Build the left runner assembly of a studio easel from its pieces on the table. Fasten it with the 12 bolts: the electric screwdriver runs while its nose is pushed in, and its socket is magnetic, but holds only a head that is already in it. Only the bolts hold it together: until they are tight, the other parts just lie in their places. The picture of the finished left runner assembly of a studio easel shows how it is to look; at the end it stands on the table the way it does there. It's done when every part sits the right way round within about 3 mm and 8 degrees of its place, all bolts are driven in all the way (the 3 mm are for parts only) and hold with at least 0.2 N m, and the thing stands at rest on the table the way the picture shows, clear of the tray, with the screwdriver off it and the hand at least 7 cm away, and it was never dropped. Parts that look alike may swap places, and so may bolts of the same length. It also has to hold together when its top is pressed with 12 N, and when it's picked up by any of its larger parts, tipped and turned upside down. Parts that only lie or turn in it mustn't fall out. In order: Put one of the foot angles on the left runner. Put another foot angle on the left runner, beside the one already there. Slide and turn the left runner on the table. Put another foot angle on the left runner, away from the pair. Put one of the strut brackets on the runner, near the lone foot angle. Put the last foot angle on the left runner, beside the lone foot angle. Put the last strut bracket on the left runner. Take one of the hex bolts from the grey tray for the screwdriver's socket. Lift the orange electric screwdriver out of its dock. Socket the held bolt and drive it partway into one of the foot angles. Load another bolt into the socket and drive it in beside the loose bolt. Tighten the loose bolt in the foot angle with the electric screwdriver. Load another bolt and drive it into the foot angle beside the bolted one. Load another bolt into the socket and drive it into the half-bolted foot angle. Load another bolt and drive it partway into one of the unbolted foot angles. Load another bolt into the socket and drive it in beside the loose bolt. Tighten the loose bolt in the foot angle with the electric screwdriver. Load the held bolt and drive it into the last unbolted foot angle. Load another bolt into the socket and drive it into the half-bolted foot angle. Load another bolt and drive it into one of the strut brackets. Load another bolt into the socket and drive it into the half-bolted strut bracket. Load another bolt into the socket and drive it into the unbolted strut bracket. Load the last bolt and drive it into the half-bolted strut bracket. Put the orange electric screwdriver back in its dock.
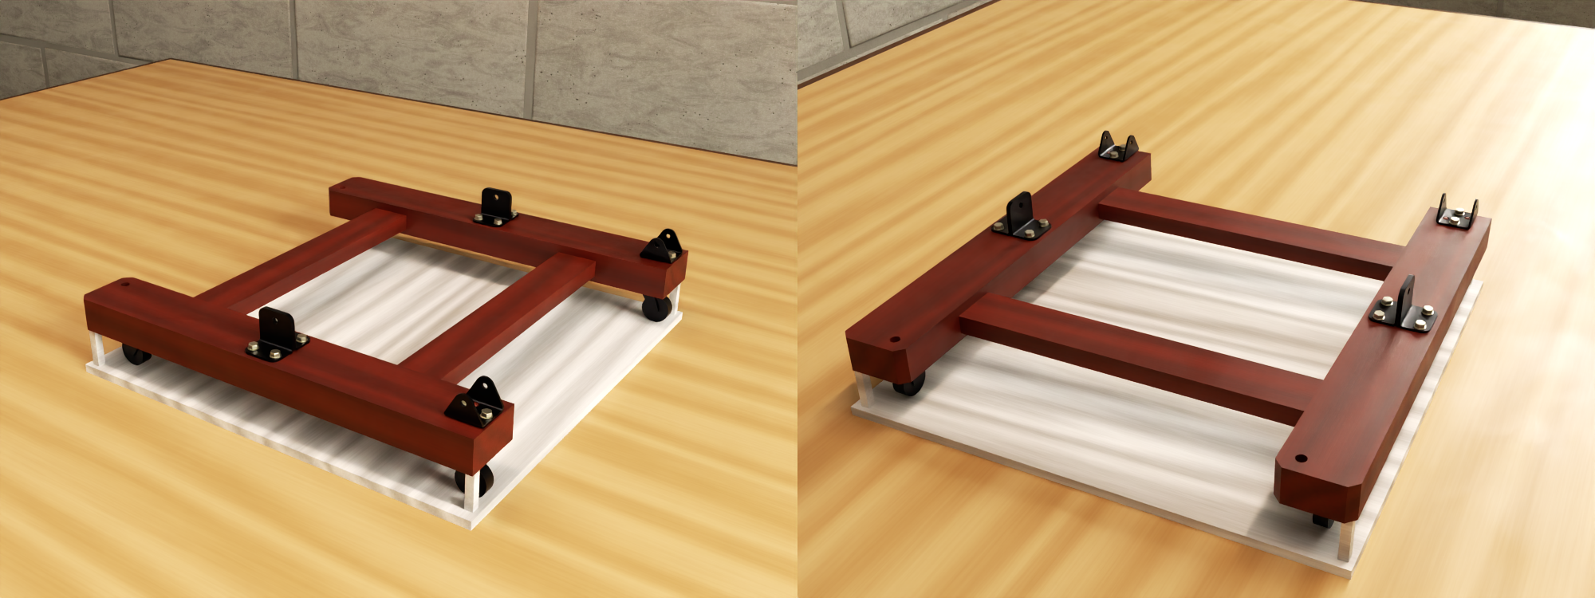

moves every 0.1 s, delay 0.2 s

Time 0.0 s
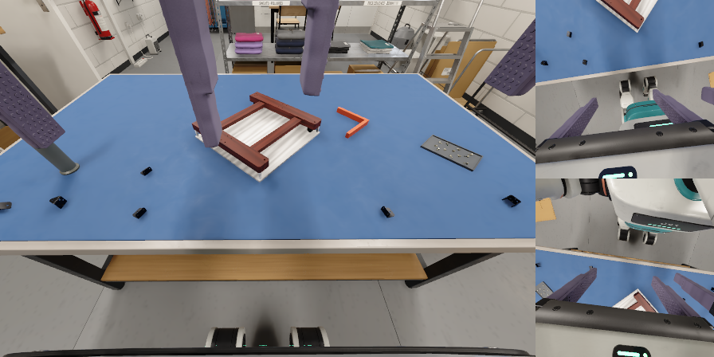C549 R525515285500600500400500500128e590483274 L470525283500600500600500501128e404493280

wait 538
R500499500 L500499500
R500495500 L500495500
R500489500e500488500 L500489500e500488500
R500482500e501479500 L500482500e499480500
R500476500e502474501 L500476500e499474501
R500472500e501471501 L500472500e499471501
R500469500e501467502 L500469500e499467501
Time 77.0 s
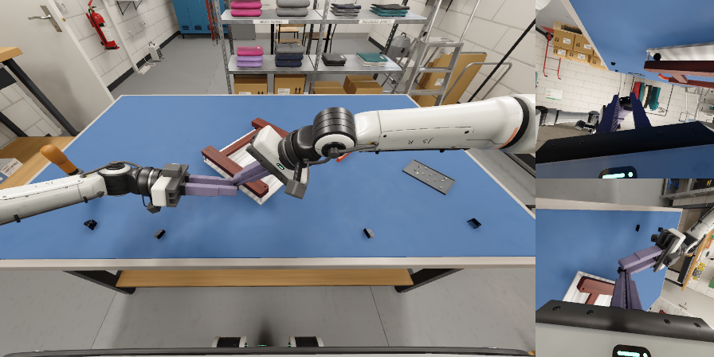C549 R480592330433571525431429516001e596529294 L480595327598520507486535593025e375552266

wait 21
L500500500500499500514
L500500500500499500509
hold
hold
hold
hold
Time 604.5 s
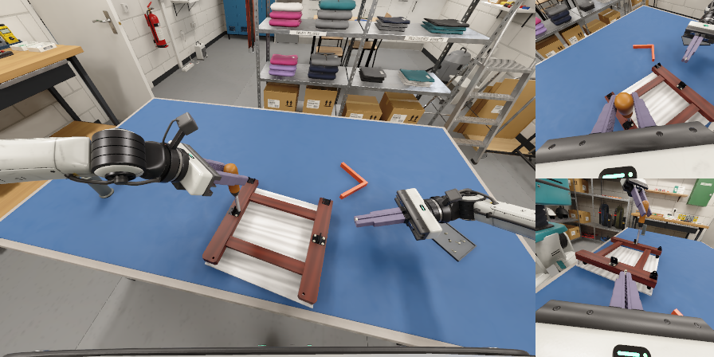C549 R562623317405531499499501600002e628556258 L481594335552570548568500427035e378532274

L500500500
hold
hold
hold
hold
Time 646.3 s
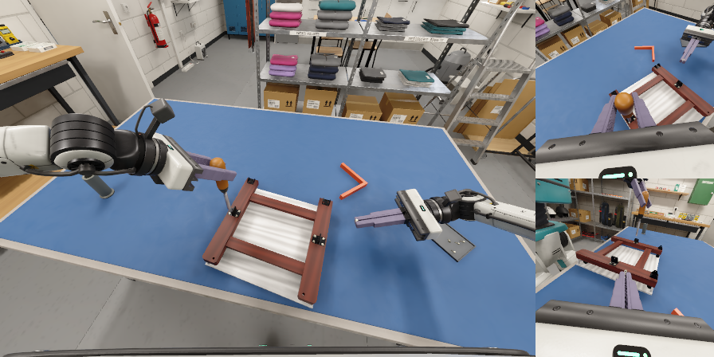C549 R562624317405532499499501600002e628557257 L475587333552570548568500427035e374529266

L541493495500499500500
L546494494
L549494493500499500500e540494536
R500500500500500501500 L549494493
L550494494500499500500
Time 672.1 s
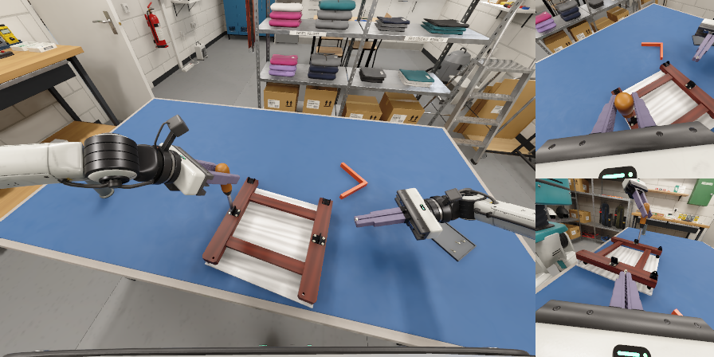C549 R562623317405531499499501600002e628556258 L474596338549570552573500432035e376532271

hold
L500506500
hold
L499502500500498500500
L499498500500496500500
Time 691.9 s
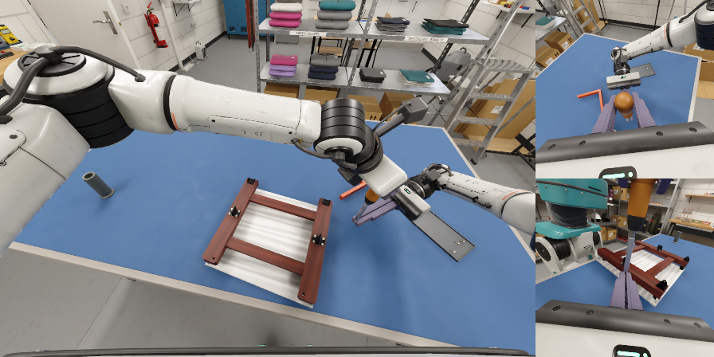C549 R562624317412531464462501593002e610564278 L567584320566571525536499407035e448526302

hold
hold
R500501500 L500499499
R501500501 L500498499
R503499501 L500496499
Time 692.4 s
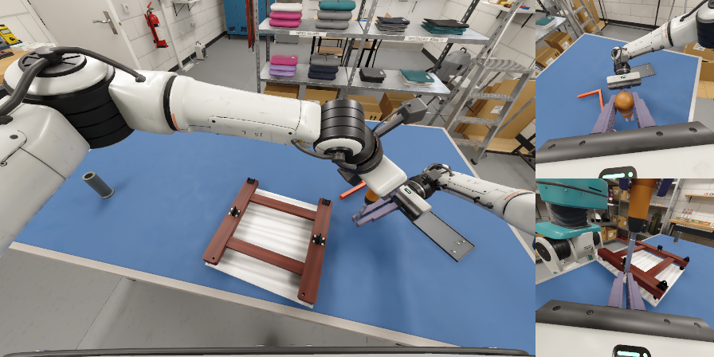C549 R562624317412531464462501593007e611563278 L567584320566571525536499407035e448526302

R508499502500500499500 L498494502500499500500
R515499503499501497500 L494494508500498500500
R523500502498502492500 L488495517500496500500
R531502501496504487500 L481498526500493500500
R539506500495507481500 L477503532500491500500
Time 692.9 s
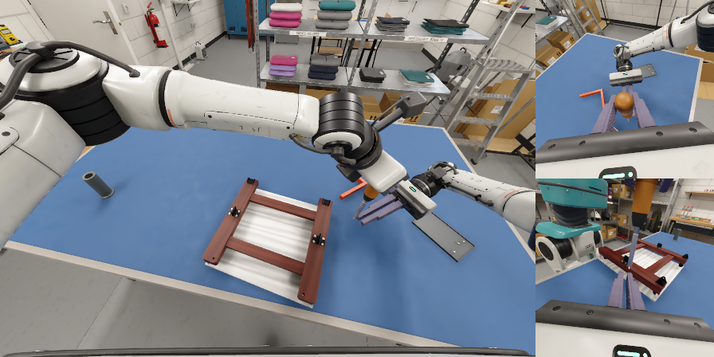C549 R567623318413534464463503593007e610563279 L565582322566571526538499407035e447525302

R544509498494510476500 L475508536501490500500
R547510496493512474500e526471480 L478512532501491499500
R548511495494513474500 L483514523500493499500
R549511495495515475500 L489515514500496500500
R549510496496516475500 L496514506
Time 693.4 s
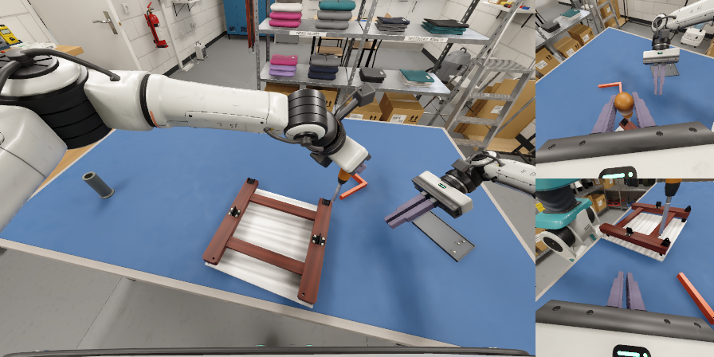C549 R590627317427563473485524596007e621552272 L553586339561570537552499415035e440527303

R549509496497517475500 L499513501
R550509496499518475500 L500508500
R550508495500519476500 L500504499
R550507496501519477500
R548508497502519479500e508490478
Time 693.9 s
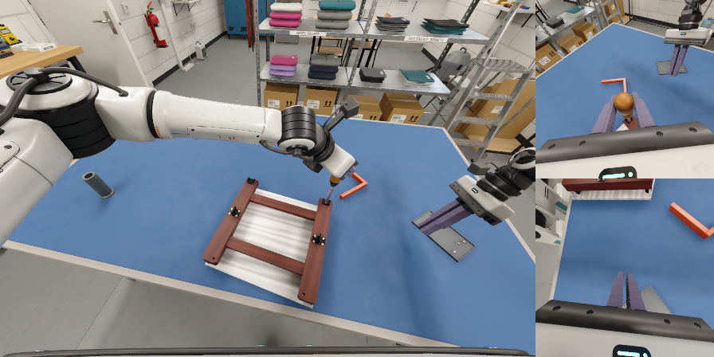C549 R617633315458590488529526592007e631541258 L551593342560570538554500416035e439531303

R545508497504519480500
R538509497504516483500
R529511497503512488500
R519513498502508493500
R509514499501504496500
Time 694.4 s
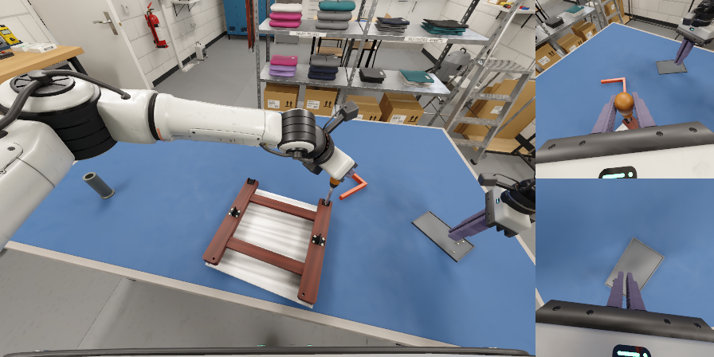C549 R640638313490599502564505577007e635538246 L551594342560570538554500416035e439532303

R503511500
R500507501
R500504500
R500502500
hold
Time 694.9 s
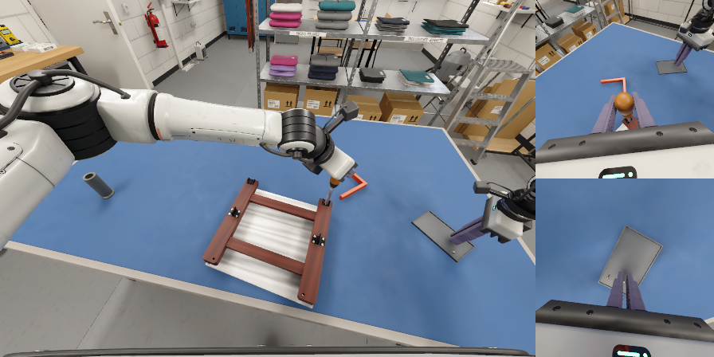C549 R644644313495600503568501573007e635539246 L551594342560570538554500416035e439532303

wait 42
R500501500
R500504500 L499501501
R500505500 L499502501
R500505500 L500502500
R500504500500500500492 L500502500
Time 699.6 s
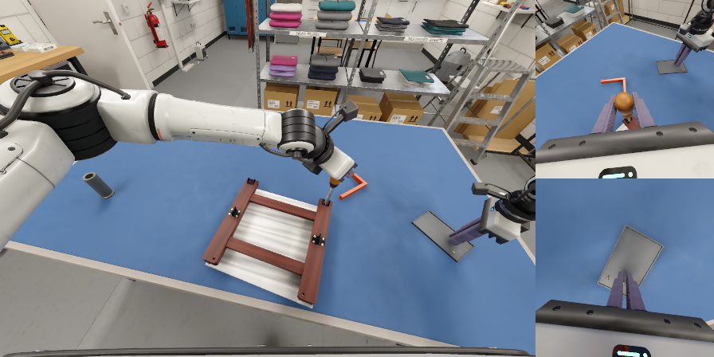C549 R644645313495600503568501573007e635540247 L551594342560570538554500416035e439532303

L500502500
L500501500
L500501500
hold
L500501500
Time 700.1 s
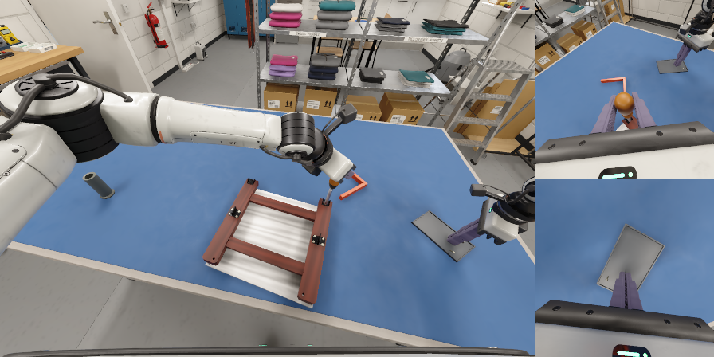C549 R644646313495600503568501573002e634540248 L551595342560570538554499416035e439533303

hold
L500500500
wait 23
R500499500
R500497500 L500502500
R499490500500501501500 L500503500
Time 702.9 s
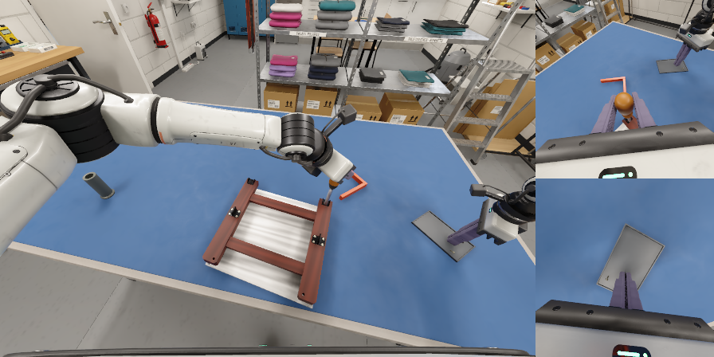C549 R644646313496600503568501573002e634540248 L551596342560570538554499416035e439533303

R496482500500503502500 L500506500
R492474501500507503500 L500507500
R487466501499511506500 L500507501
R481463501497515509500
R476466501496518511500
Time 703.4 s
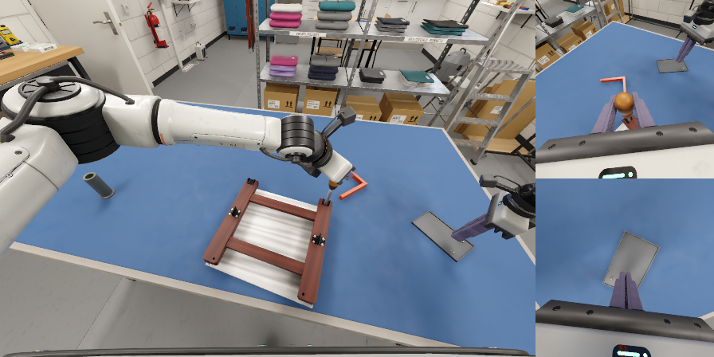C549 R642637313492600504573503568002e636539244 L551596342560570538554500416035e439533303

R473473502495521512500 L500506500
R470481503494524513500
R468489502493525514500
R467496502491525515500
R467499502490525515500
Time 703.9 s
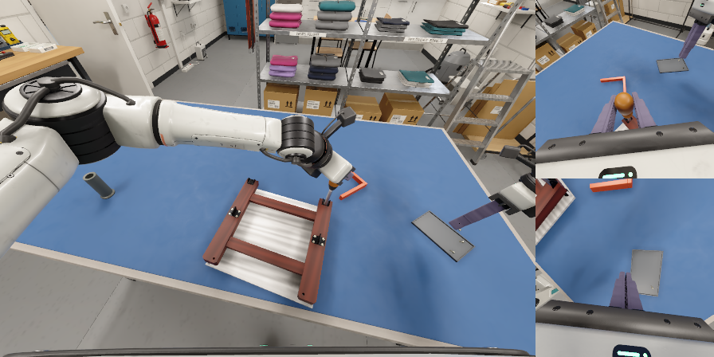C549 R627621314472596503591525534002e636537241 L551597342560570538554500416035e439534303

R467499502488525515500
R467498502487524514500
R467498502486523514500e498499507 L500506500
R467498502485523514500
R467498503484522514500
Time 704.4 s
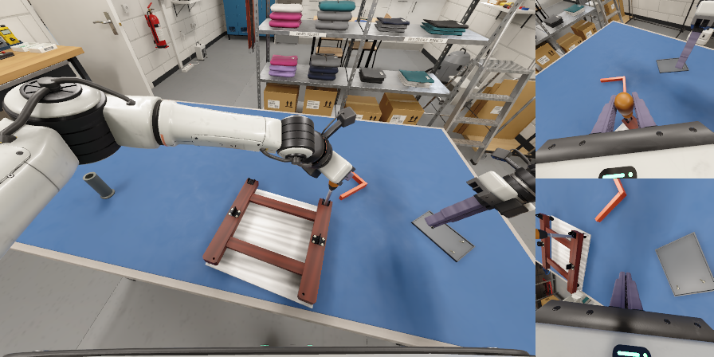C549 R609620315448585502584551482002e636538243 L551597342560570538554500416035e439534303

R467498502482521515500
R467497502481520515500 L500506501
R468497502480519514500
R468497503479518514500e496503512 L500506500
R468497503478517514500
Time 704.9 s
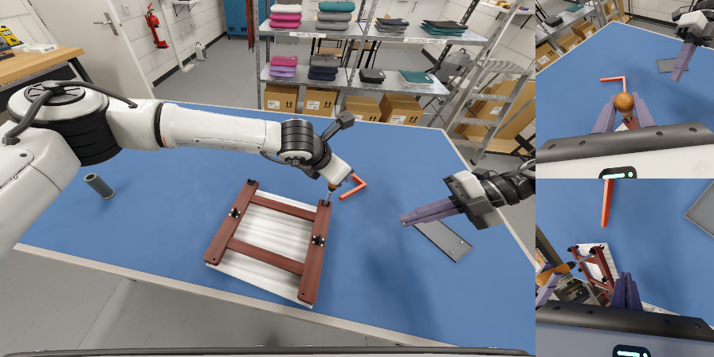C549 R590619316427569501552556435002e635540248 L551598342560570538554499416035e439534303

R468497503478515514500
R468502501477514514500
R469507501476513514500
R472511502477511512500e490513520
R475513502480509511500 L500506501
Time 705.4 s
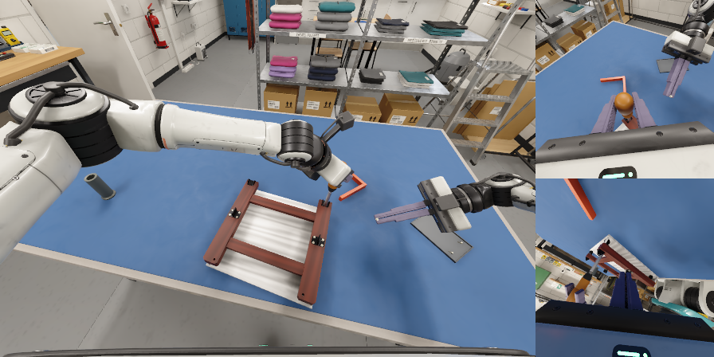C549 R573619317412547500515529406002e632544255 L551599342560570538554500416035e439535303

R481512503485506508500
R488510502490504505500
R493506501494502503500
R497503500498501501500
hold
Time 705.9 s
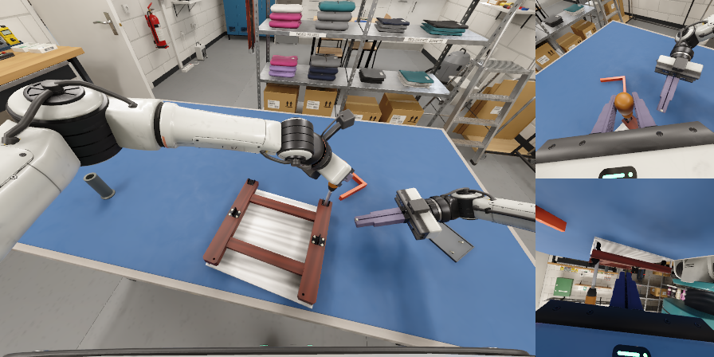C549 R562624318405533500500501400002e626551263 L551598342560570538554499416035e439534303

hold
L500506500500500500500
hold
hold
hold
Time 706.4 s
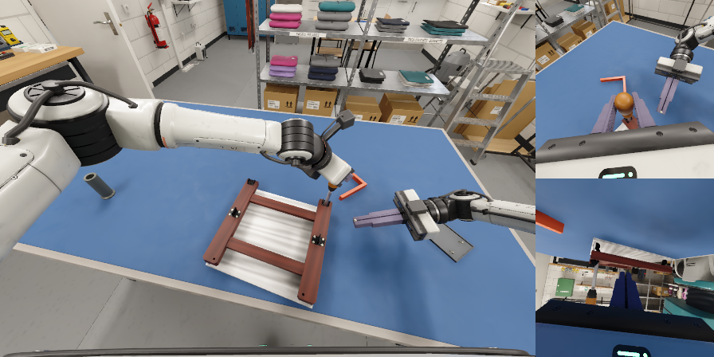C549 R562625318405532500500500400002e626552264 L551598342560570539554500416035e439534303

L500503501500499500500
L500498501500497500500
L500495501500497500500
L500494500
L500489500
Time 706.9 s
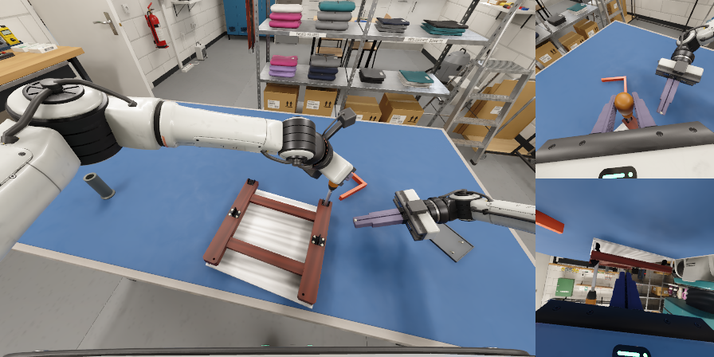C549 R562625318405532500500500400002e626552264 L551597342559570540557499418035e439534303

R500499500 L500483500
L500484499
L500488500
L500493500
hold
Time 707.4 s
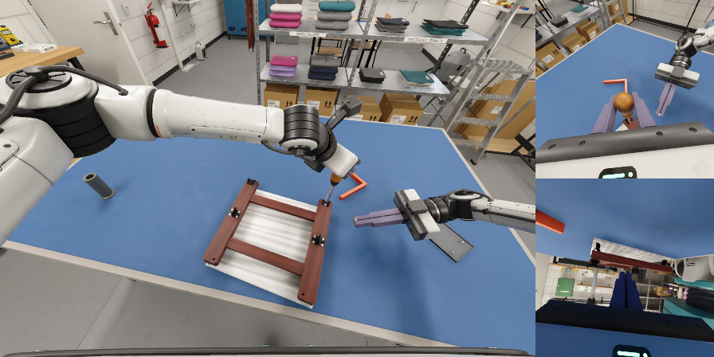C549 R562625318405532500500500400002e626551264 L551591342559570540557499418035e439531303

hold
hold
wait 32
L500498500
L500496499
L503492494500502500500
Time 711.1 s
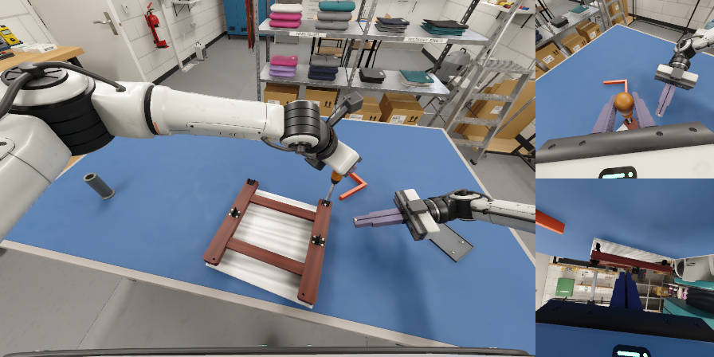C549 R562625318405532500500500400002e626551264 L551590342559570540557499418035e439530303

L507489488500504500500
L514486480500507500500
L519484473500509500500
L522484468500511500500
L522486466500512499500
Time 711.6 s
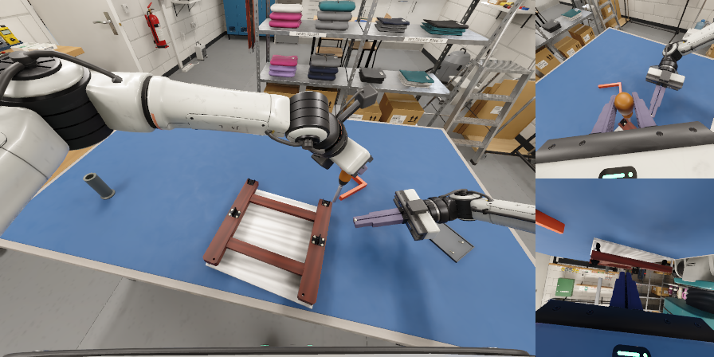C549 R562625318405532500500500400002e626551264 L556584336562570536550499414035e440527303

L519492471500511499500
L514498479500508499500
L508504488499505499500
L503508495
L501508499
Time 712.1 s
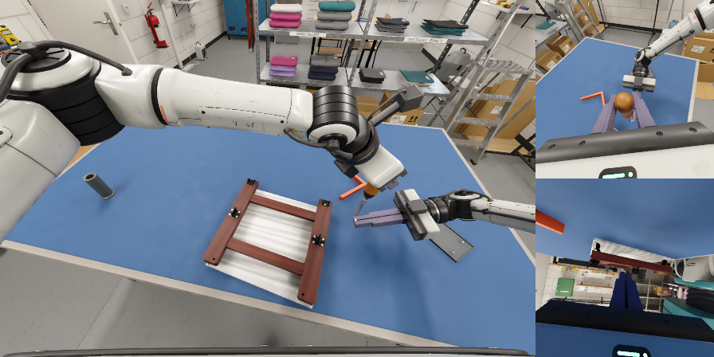C549 R562625318405532500500500400002e626552264 L565580321568569524534499406035e445525302

L500504499
hold
L499500500
hold
hold
hold
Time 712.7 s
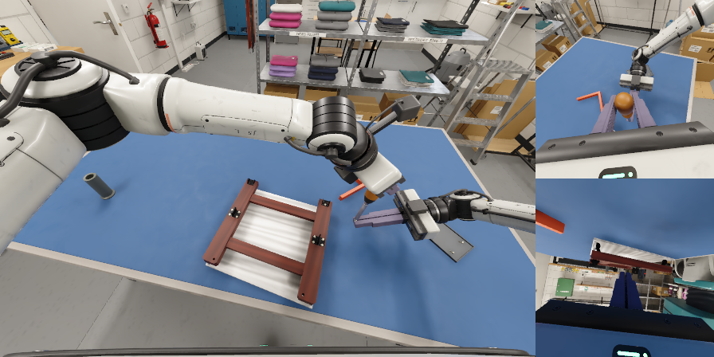C549 R562625318405532500500500400002e626551264 L566583320568569523533498406035e446527302

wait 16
L500501500
L500502500
L500503500
L500502500
L500502500
hold
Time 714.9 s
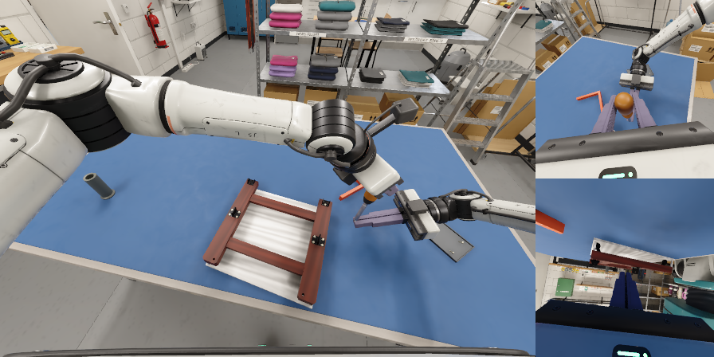C549 R562625318405532500500500400002e626551264 L566585320568569523533498406035e446528302

L500501500
hold
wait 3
L500499500501500500500
hold
hold
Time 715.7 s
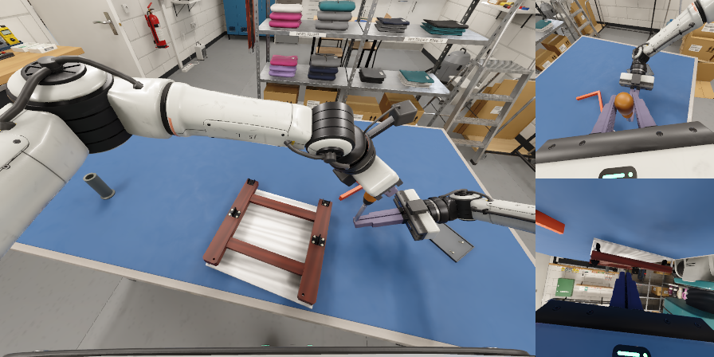C549 R562625318405533500500500400002e626551264 L566585320568569523533498406035e446528303

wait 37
R500500499500500500515
R500500499500500500507
hold
R500500500
hold
hold
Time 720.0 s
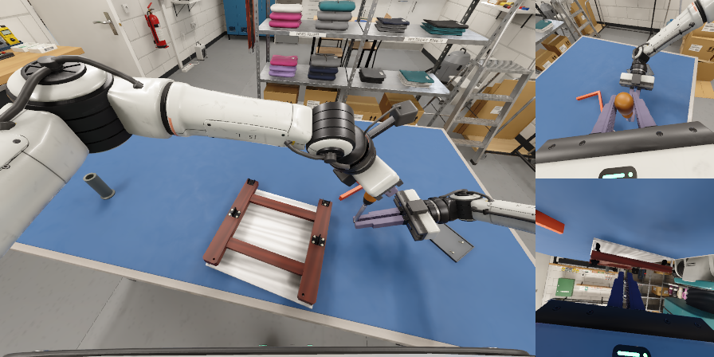C549 R562625318405532500500500400008e626551263 L566585321568569523533499406035e446528303

R501499500
R503499500 L500497499
R508499500 L499495501
R515498500499500498500 L497494505500499500500
R523500500498501494500 L493495512500497500500
R532502499497502490500 L489497520500495501500
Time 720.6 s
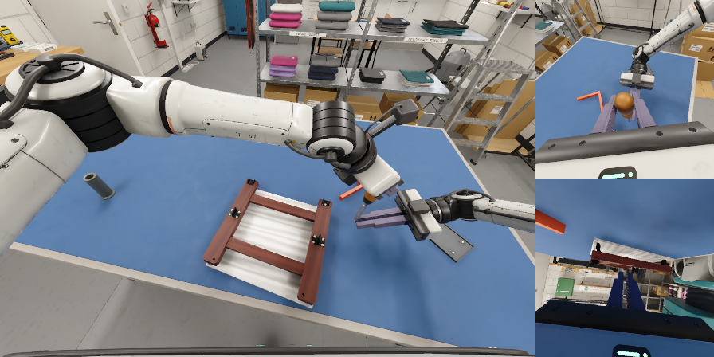C549 R564624318405532500500500400007e626551263 L566584321568569523533499406035e446528302

R540505498495503485500 L485500528500493501500
R546508497494504481500 L481504535500491500500
R549510497494505479500 L480508536500491500500
R552512498494505478500 L482510533500492500500
R553511498494506477500 L487512525501494501500
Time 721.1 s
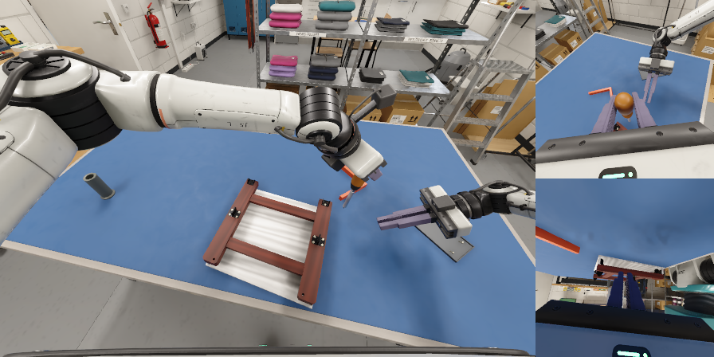C549 R582626317415553501494493400007e630545258 L559584333565570530543499410035e442527303

R553510498494507477500e506493486 L491514516501496501500
R553509498495507477500 L494514509500497500500e499505500
R554509497495507477500 L497512504
R554508497496508477500 L499508501
R554508497497508477500 L501506499
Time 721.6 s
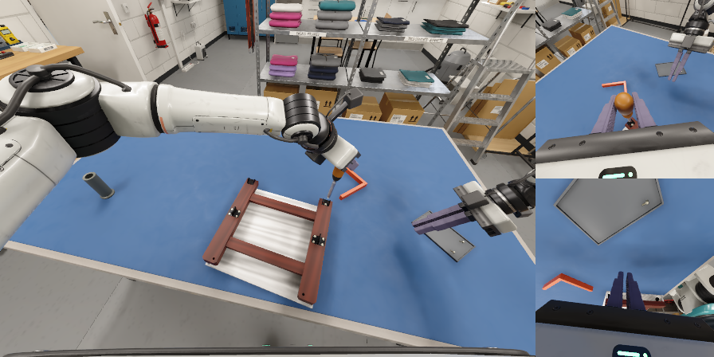C549 R611631316445583503478488403007e634539251 L553590345561570537552500415035e440530303

R552509496497508478500 L501504499
R548509497498507480500
R539510498499506483500
R528512499500505487500
R517514499500503492500
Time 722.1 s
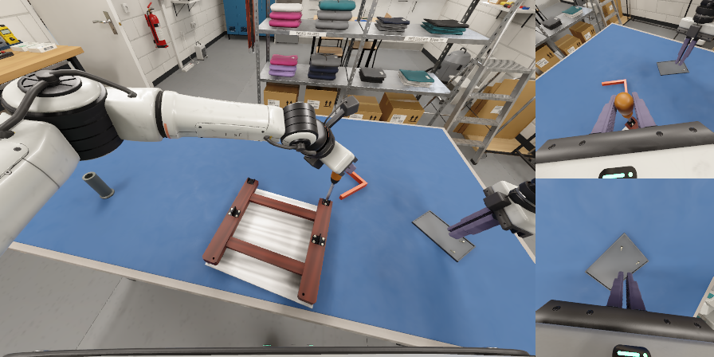C549 R640636314482598503460496408007e635536247 L553593345561570537552500415035e440532303

R508513499500501496500
R503511500
R500508500
R499504500
hold
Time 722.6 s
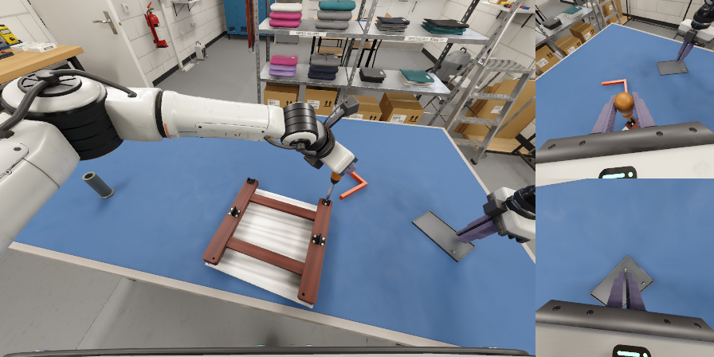C549 R649642314496600503455501411007e634538249 L553593345561570537552500415035e441532303

R500500500
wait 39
R500501500
R499504500 L499500500
R499506500 L499501500
R500505500 L499503500
R500504499500500500492
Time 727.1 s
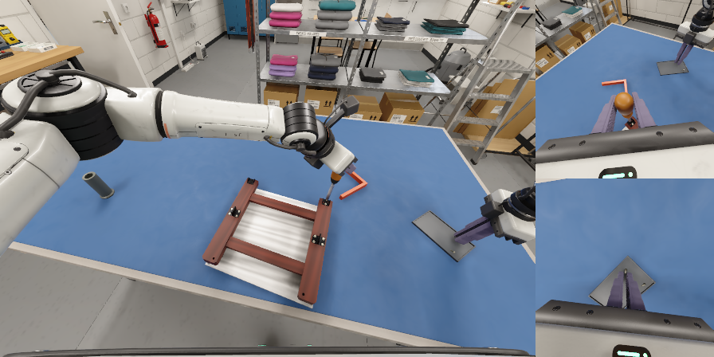C549 R648644314496600503455501411007e634538250 L553593345561570537552500415035e440532303

L499501501
L500501500
L500501500
L500501500
hold
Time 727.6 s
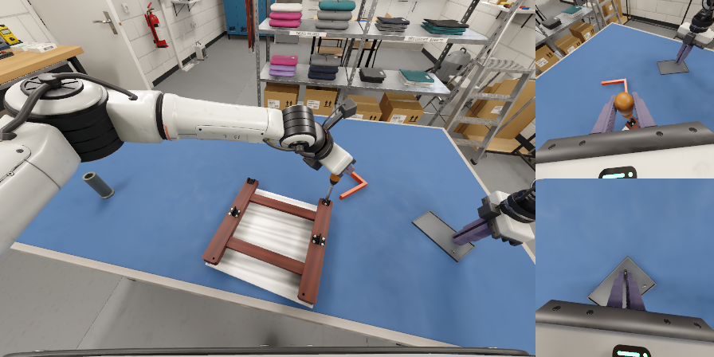C549 R648646314496600503455501411007e634539250 L553595345561570537552500415035e440533303

hold
L500500500
R500501501500500500500
hold
hold
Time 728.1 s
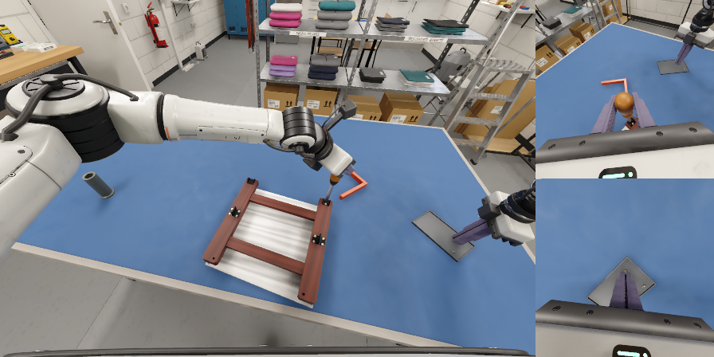C549 R648646314496600503455501411002e634539250 L553595345561570537552500415035e440533303

hold
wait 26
R500499501 L500501500
R500497500 L500502500
R499492500500499500500 L500504500
R497485500500496501500e503500490 L500506500
